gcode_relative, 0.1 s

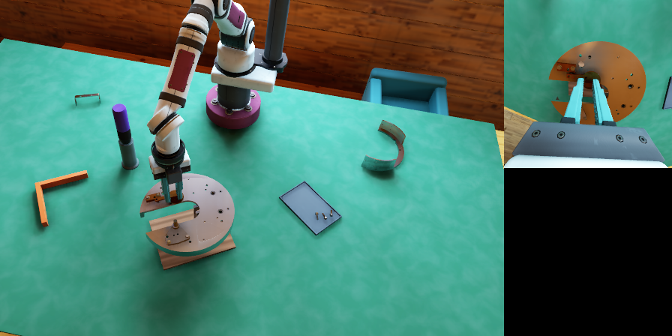R 450 -57 131, 0 0 -100, -53 85 1, 17. Camera 1067 175 1042, -63 -6 -77, -18 98 7

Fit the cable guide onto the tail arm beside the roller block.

G91 G1 X-0.3 Y-0.8 Z0.0 A0.0 B0.0 C0.0 S0.2
